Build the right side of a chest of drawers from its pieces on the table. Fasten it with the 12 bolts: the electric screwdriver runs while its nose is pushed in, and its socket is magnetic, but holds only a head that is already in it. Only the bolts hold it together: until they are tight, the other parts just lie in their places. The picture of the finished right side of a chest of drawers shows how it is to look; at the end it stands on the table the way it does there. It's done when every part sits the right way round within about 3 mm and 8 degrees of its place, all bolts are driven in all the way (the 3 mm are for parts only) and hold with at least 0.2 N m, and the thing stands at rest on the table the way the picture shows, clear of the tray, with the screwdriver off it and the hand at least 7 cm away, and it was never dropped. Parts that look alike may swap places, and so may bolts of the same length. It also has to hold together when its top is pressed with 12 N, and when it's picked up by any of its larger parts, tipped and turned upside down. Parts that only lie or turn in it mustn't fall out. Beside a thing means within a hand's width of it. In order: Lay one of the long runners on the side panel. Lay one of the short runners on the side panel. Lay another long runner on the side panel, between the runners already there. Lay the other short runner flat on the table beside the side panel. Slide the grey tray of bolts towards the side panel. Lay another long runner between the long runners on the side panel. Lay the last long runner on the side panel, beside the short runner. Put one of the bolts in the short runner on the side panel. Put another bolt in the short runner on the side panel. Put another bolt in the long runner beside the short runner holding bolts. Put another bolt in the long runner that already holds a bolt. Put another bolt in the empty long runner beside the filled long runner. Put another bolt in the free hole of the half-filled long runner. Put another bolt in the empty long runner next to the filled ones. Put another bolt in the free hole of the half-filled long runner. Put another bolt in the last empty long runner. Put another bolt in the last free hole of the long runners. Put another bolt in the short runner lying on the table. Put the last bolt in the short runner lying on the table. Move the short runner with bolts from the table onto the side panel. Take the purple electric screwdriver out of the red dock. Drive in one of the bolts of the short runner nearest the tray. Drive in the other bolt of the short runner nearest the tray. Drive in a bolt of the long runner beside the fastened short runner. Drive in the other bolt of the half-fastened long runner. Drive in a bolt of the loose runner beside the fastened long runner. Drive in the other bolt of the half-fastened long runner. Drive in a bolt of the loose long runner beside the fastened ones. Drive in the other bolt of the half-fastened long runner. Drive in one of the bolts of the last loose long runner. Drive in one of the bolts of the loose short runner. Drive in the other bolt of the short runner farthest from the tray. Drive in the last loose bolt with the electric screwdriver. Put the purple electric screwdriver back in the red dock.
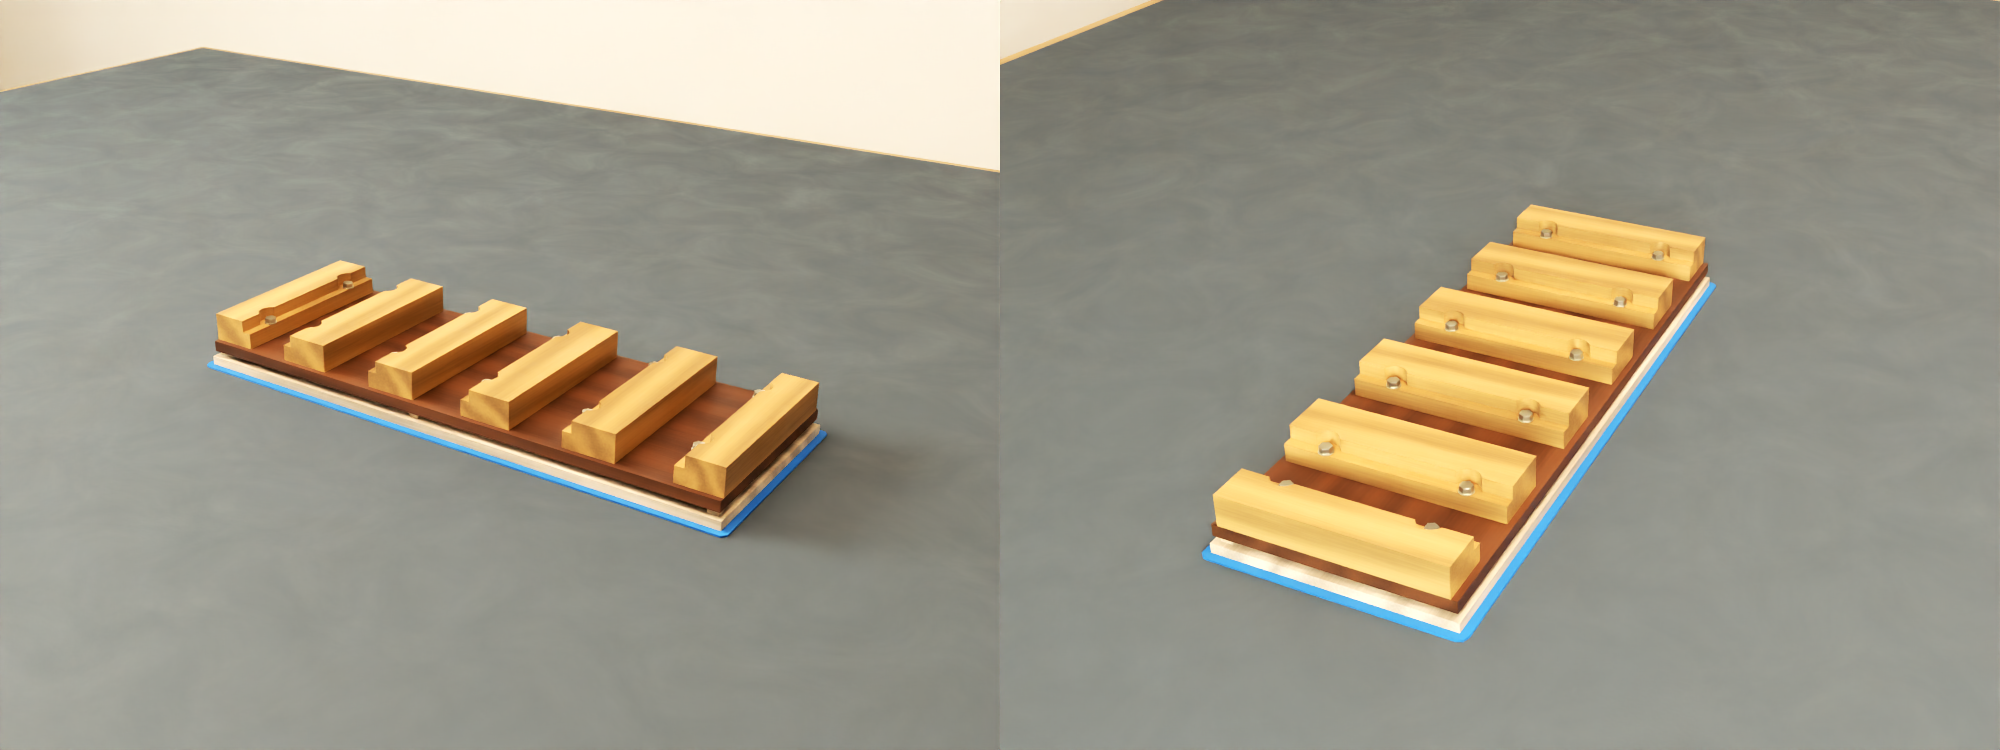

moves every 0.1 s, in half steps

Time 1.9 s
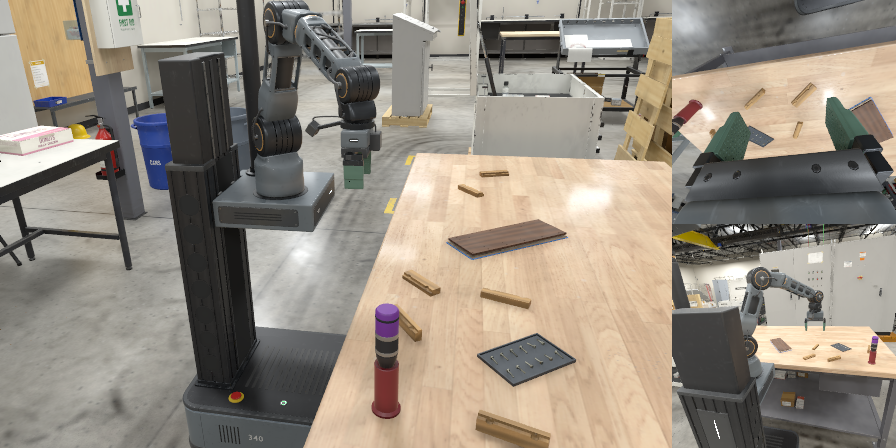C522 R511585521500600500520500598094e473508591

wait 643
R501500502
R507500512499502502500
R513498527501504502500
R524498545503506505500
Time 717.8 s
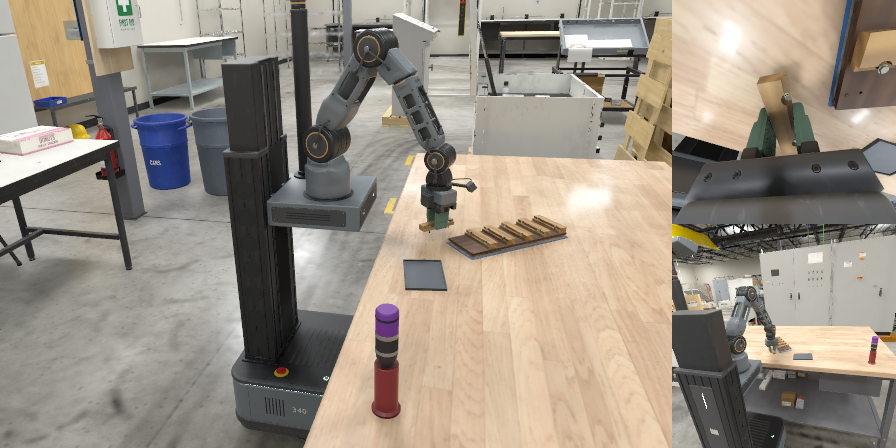C522 R570645598500600500549500413024e528526623

R516486467500448500500
R518490462500440500500
R521492458500436500500
R521492458500434500500
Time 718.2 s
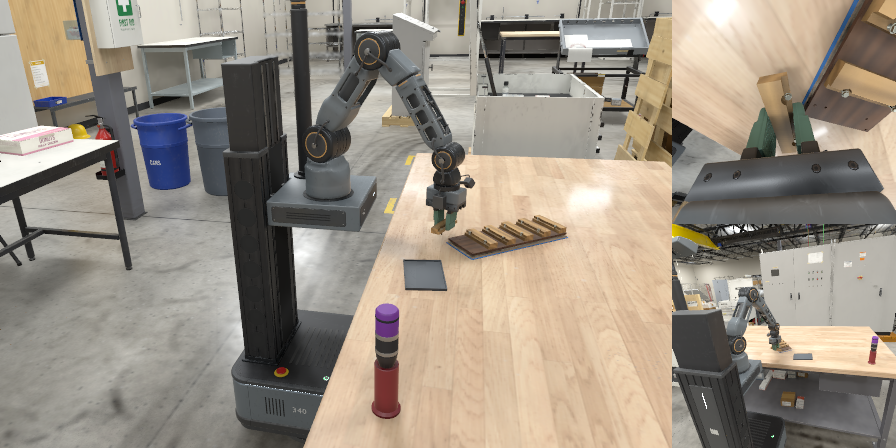C522 R574643590500600500581500442024e529527620

R521492458499434502500
R519492460500434500500
R521494460500434500500
R521492458500434500500
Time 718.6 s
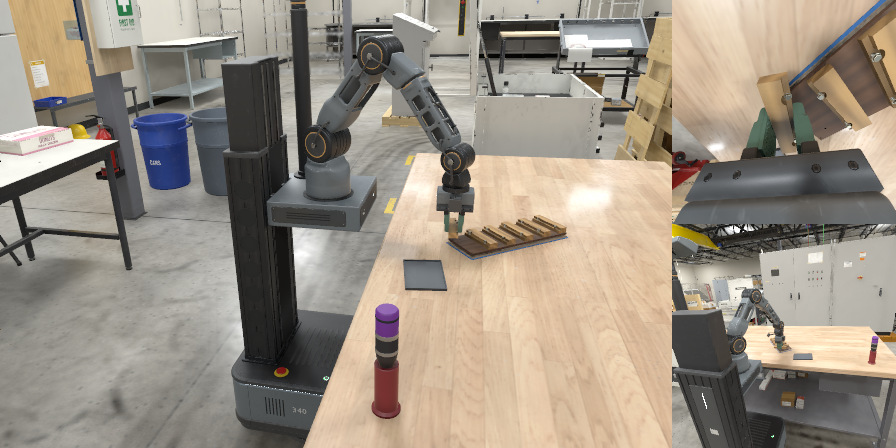C522 R578642582500600500599500486024e530530616

R521492460500434500500
R518496462500438500500
R516500467500446500500
R514506475498458499500
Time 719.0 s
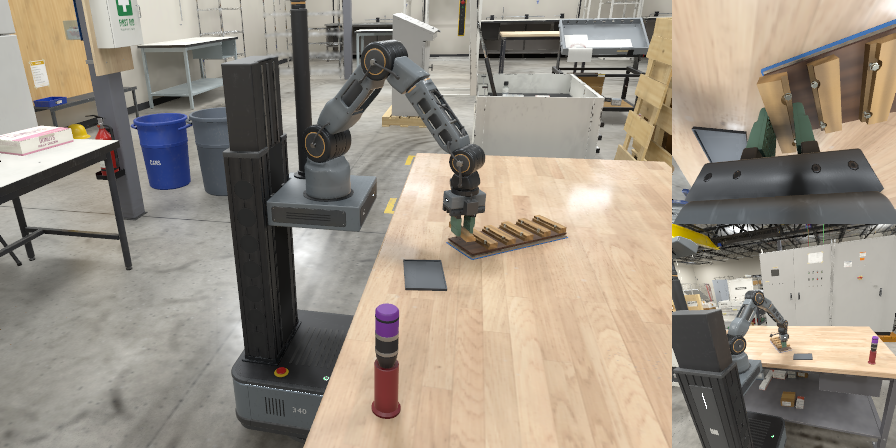C522 R582641574500600501596500528024e533533612

R508510481498470499500
R505512489500482500500
R503510497
hold
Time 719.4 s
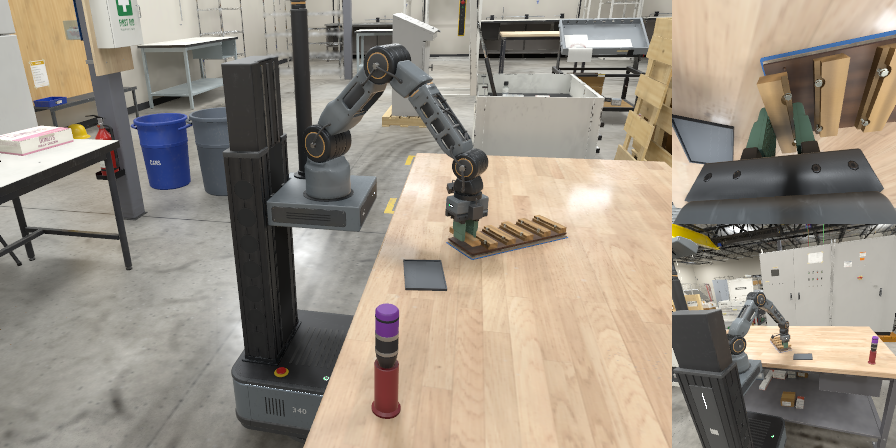C522 R583643572499600500592500538024e534535611

hold
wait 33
R500502500
R500506500
R500512500
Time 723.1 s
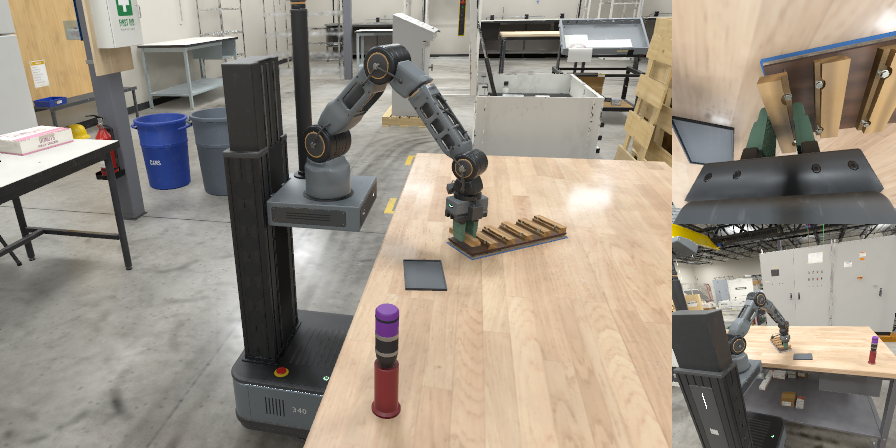C522 R583644572500600500593500538024e535536610

R502514501
R502516501498500499500
R502514501
R500510500
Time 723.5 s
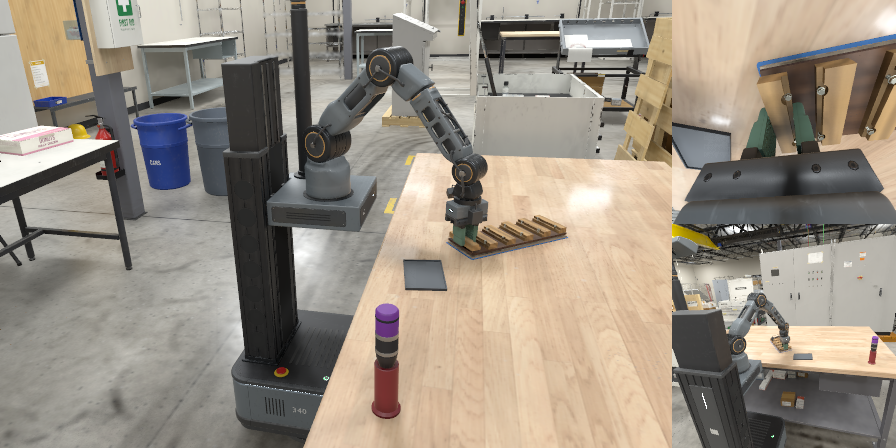C522 R583647572500600499593501538024e536537610

R500508500
R500506500
R500506500
hold
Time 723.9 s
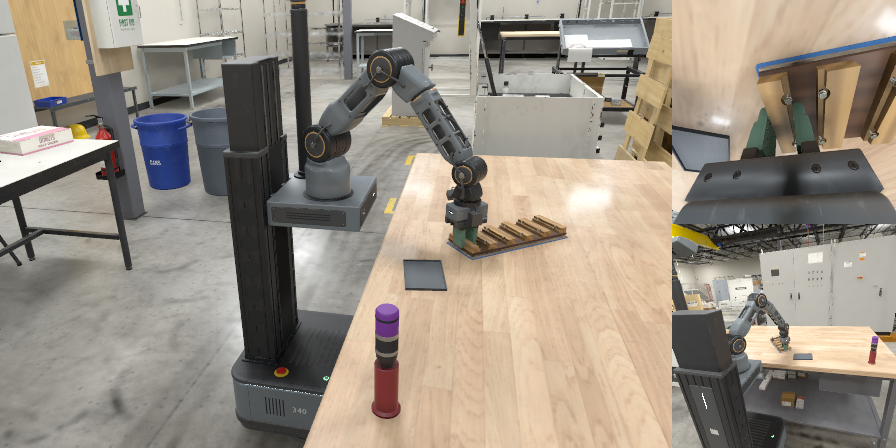C522 R583648572500600500592500538024e536538609

hold
hold
hold
hold
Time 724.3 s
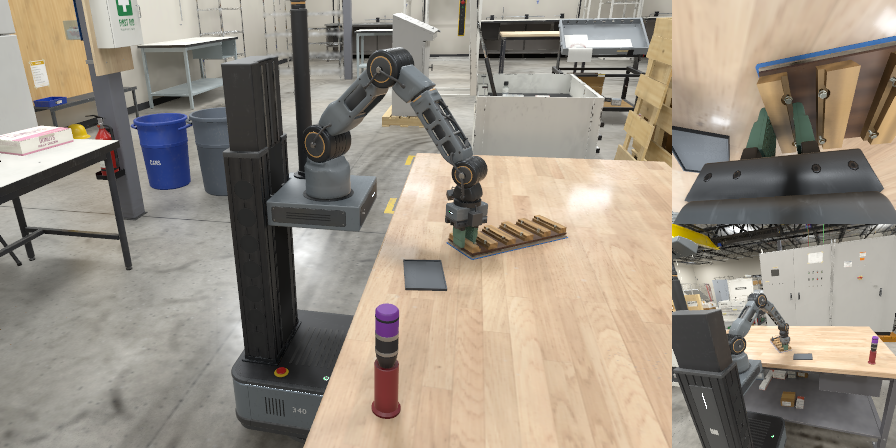C522 R583648572500600500592500538024e536538609

hold
hold
hold
hold
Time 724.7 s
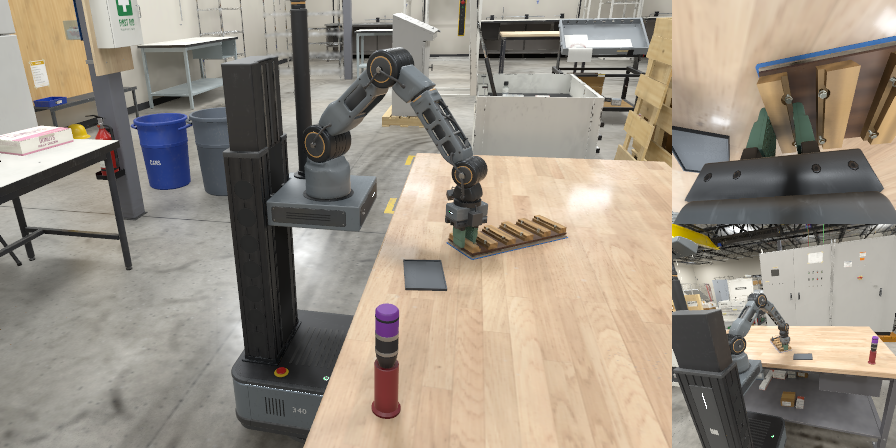C522 R583648572500600500592500538024e536538609

hold
hold
hold
hold
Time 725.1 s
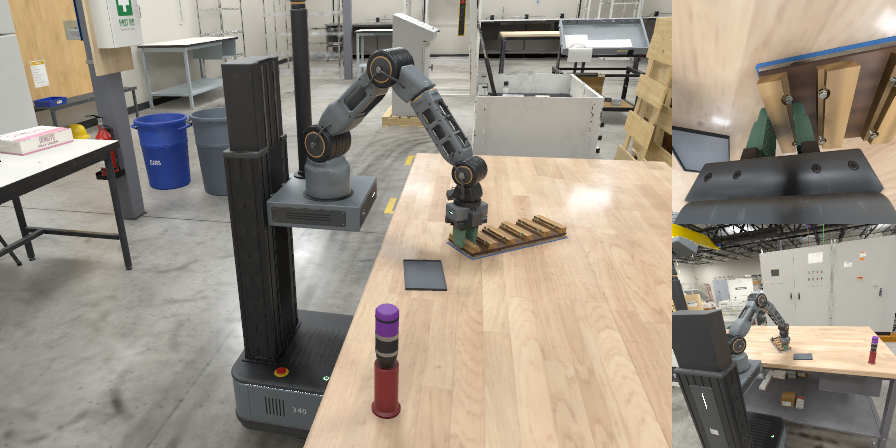C522 R583648572500600500592500538024e536538609

hold
hold
hold
hold
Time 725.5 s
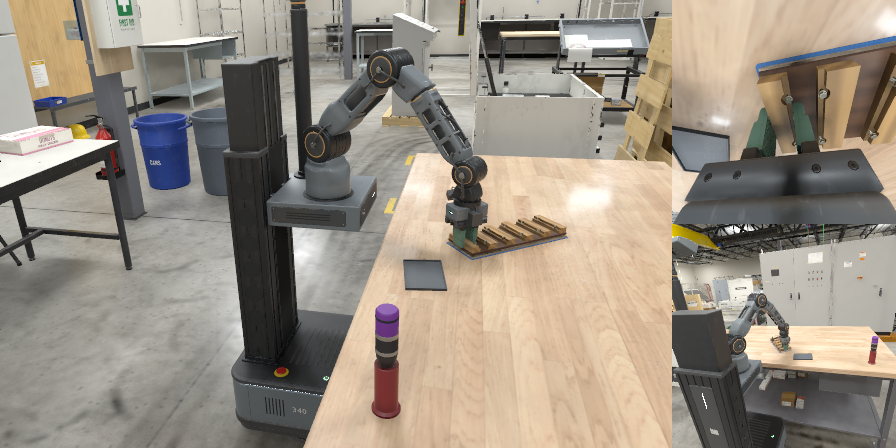C522 R583648572500600500592500538024e536538609

hold
hold
hold
hold
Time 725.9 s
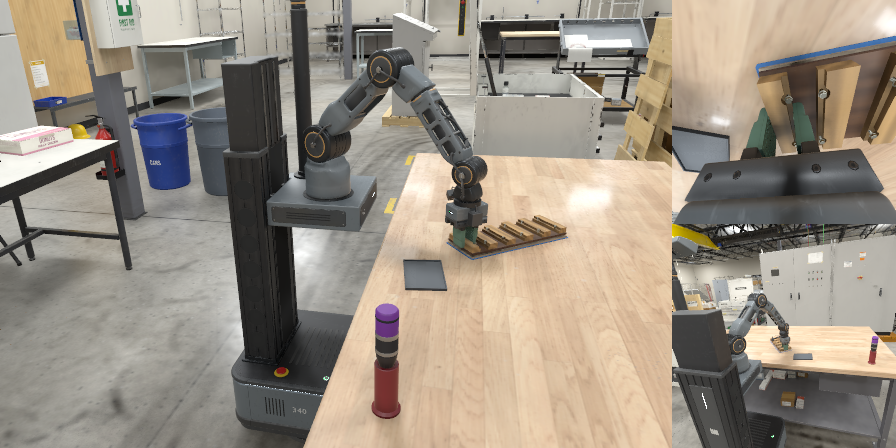C522 R583648572500600500592500538024e536538609

hold
hold
hold
hold
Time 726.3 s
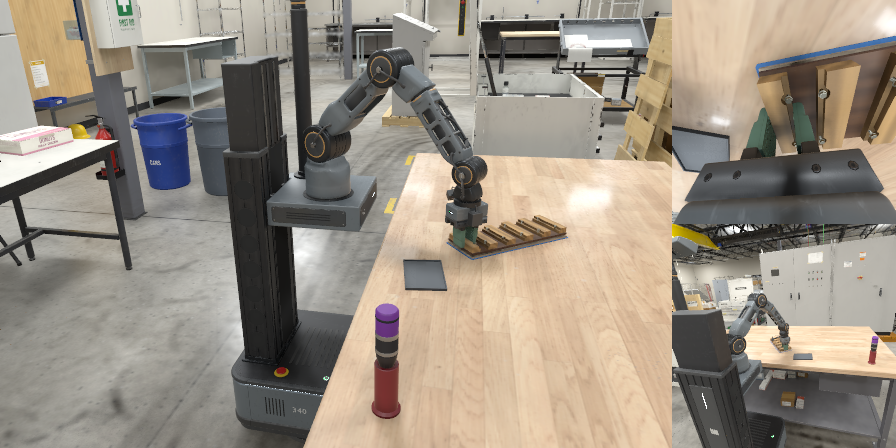C522 R583648572500600500592500538024e536538609

hold
hold
hold
hold
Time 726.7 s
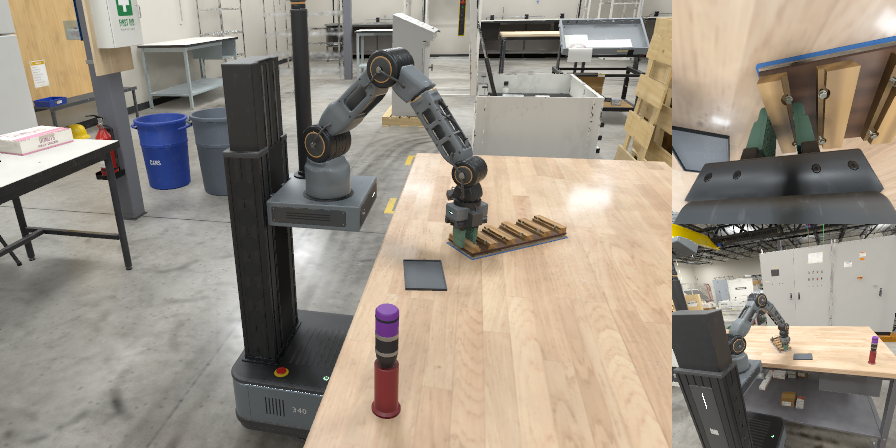C522 R583648572500600500592500538024e536538609

hold
hold
hold
hold
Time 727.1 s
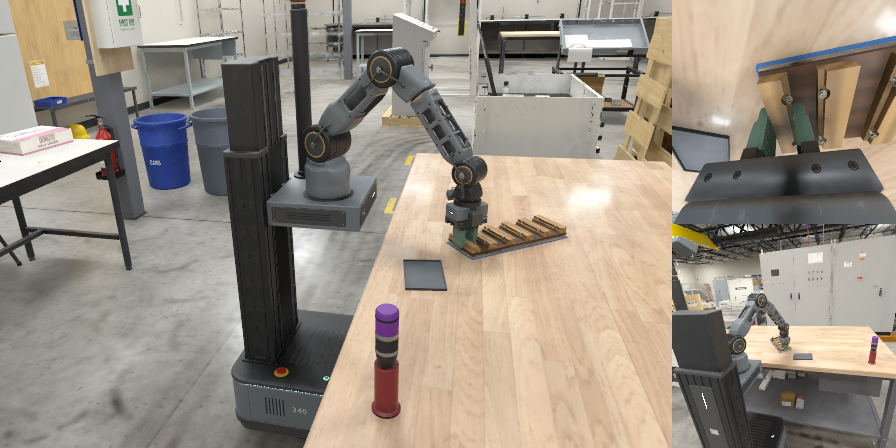C522 R583648572500600500592500538024e536538609

hold
hold
hold
R498504499
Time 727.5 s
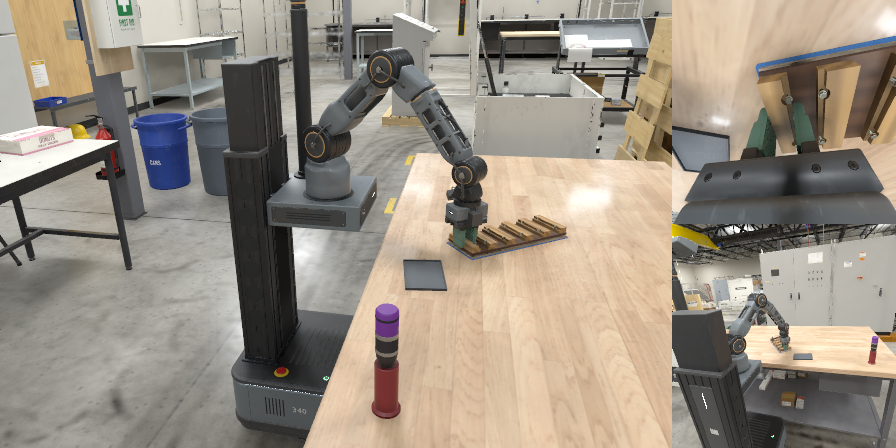C522 R583648572500600500592500538024e536538609

R498502499499500502514
R498502499499500502510
hold
hold
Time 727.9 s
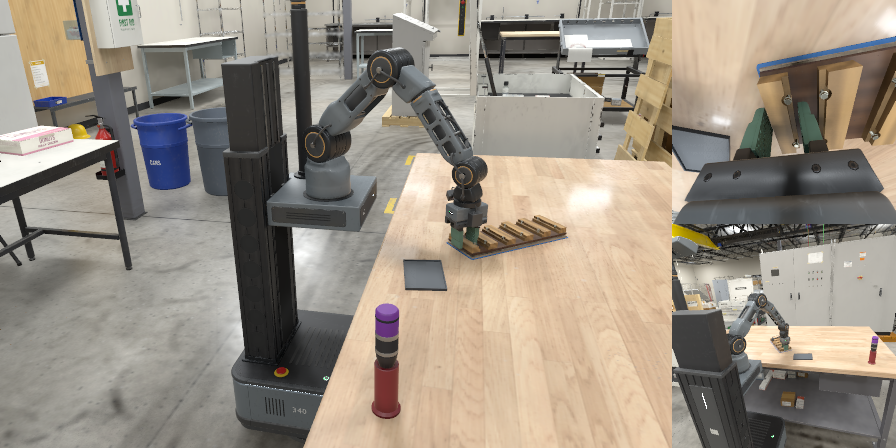C522 R583648572499600500592501538038e536538609

hold
hold
hold
hold
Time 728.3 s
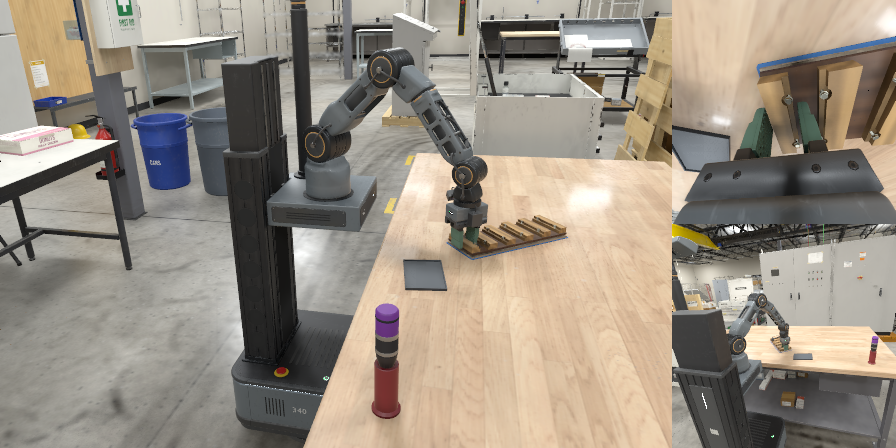C522 R583648572499600499592501538034e536538609

hold
hold
hold
hold
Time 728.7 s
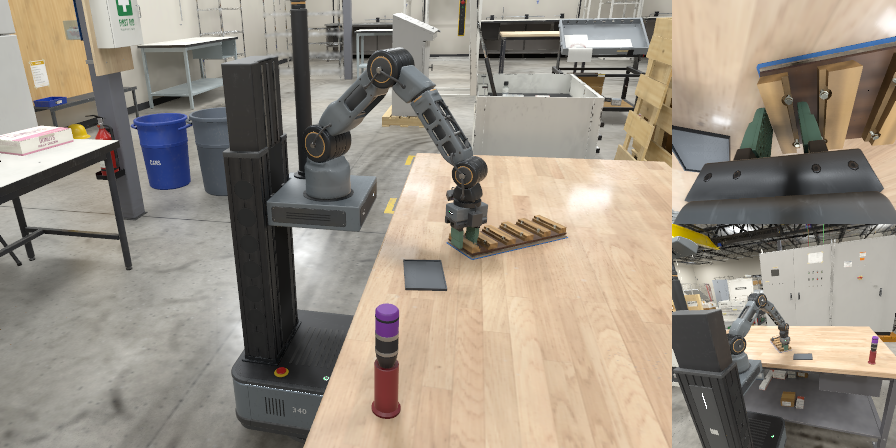C522 R583648572499600499592501538034e536538609

hold
hold
hold
hold
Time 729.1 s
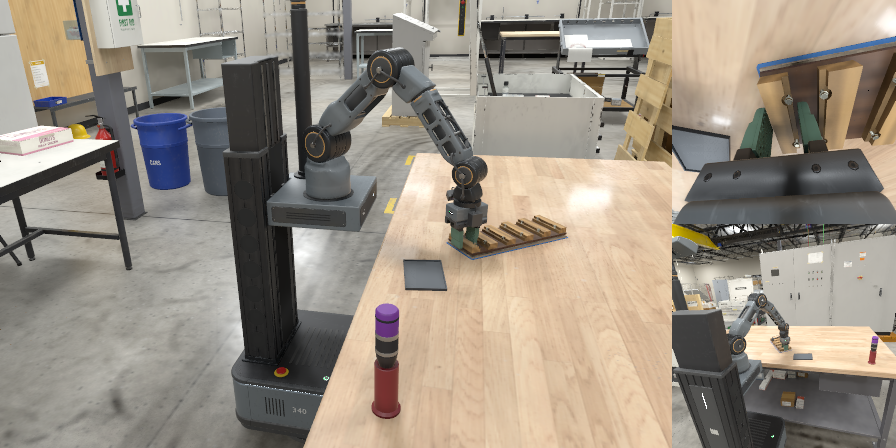C522 R583648572499600499592501538034e536538609

hold
hold
hold
hold
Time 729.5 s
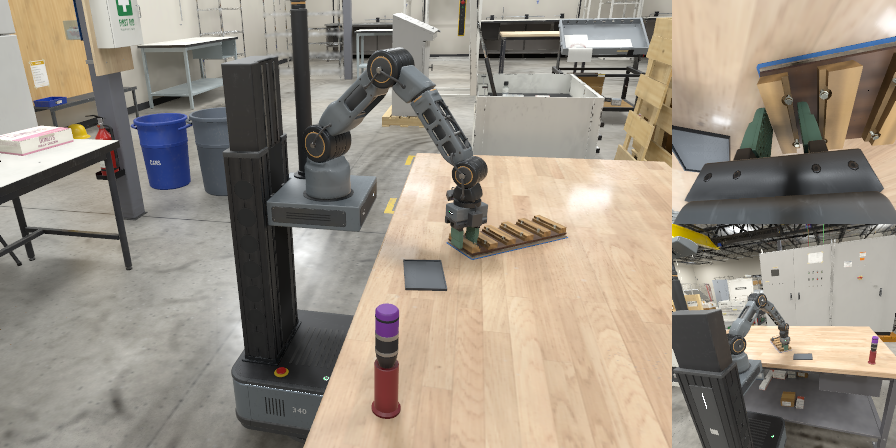C522 R583648572499600499592501538034e536538609

hold
hold
hold
hold
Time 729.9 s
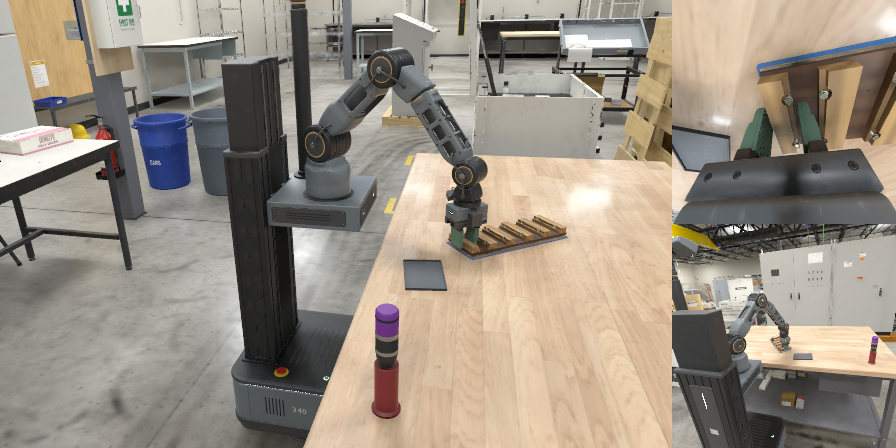C522 R583648572499600499592501538034e536538609

hold
hold
hold
hold
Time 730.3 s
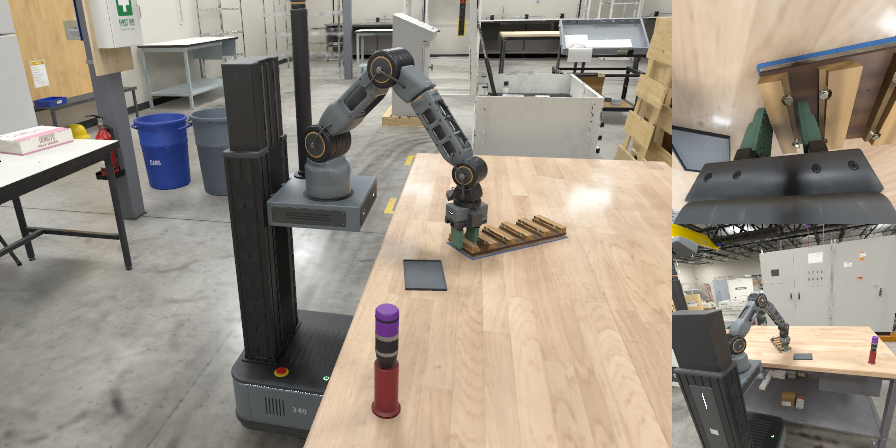C522 R583648572499600499592501538034e536538609

hold
hold
hold
hold
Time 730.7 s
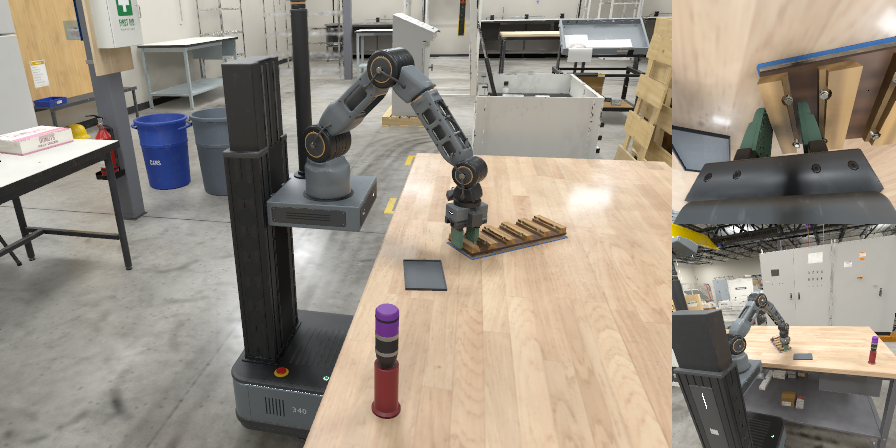C522 R583648572499600499592501538034e536538609

hold
hold
hold
hold
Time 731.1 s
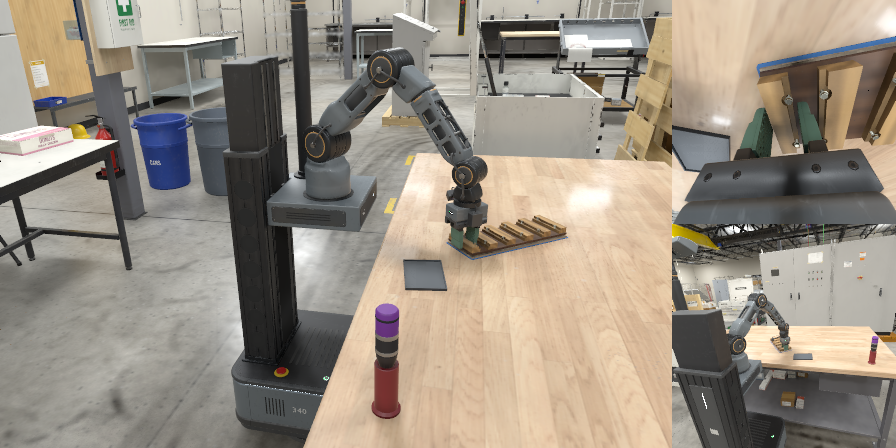C522 R583648572499600499592501538034e536538609

hold
hold
hold
hold
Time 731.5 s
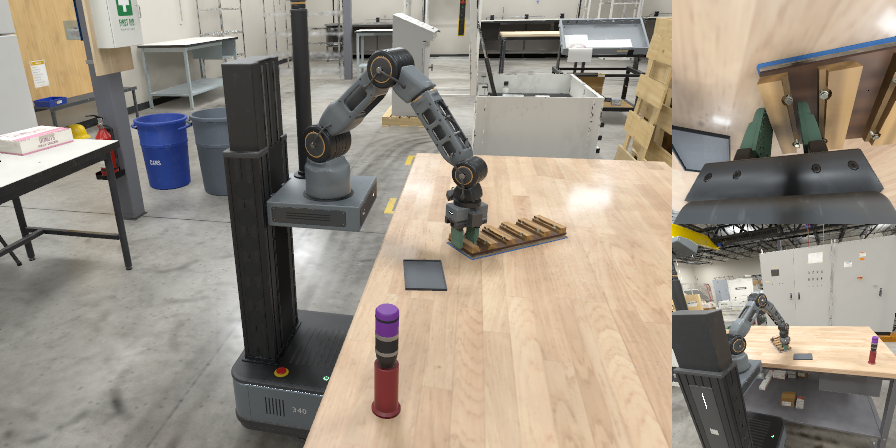C522 R583648572499600499592501538034e536538609

hold
hold
hold
hold
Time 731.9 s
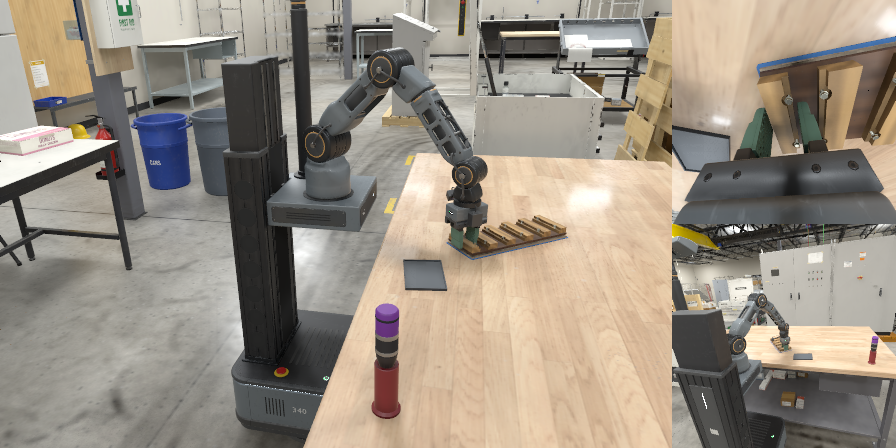C522 R583648572499600499592501538034e536538609

hold
hold
hold
hold
